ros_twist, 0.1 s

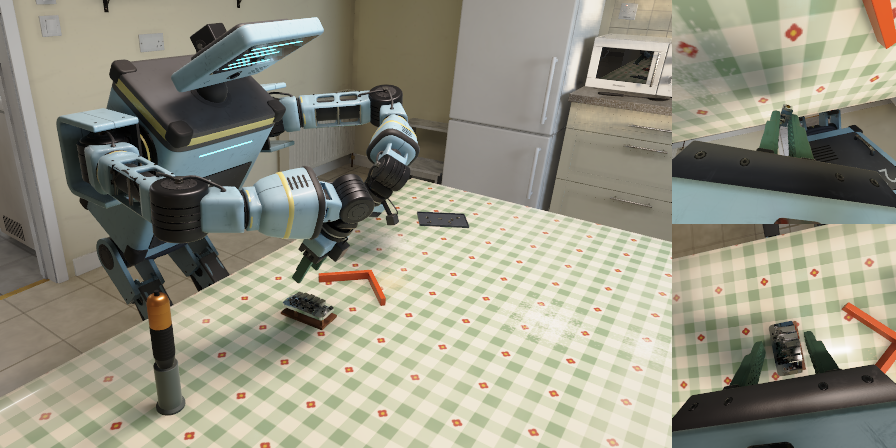R 489 -84 869, -47 -4 -88, -8 100 0, 56. L 384 194 836, -56 -14 -82, -24 -92 32, 13. Base. Camera 1109 -866 1429, -52 74 -41, 81 59 3

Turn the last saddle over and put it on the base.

right_twist: {linear: {x: 0.000, y: 0.000, z: 0.000}, angular: {x: 0.00, y: 0.00, z: 0.00}}
right_gripper: {position: 0.056}
left_twist: {linear: {x: 0.019, y: -0.065, z: 0.019}, angular: {x: -0.64, y: 0.14, z: -0.27}}
left_gripper: {position: 0.009}
cmd_vel: {linear: {x: 0.000, y: 0.000}, angular: {z: 0.00}}
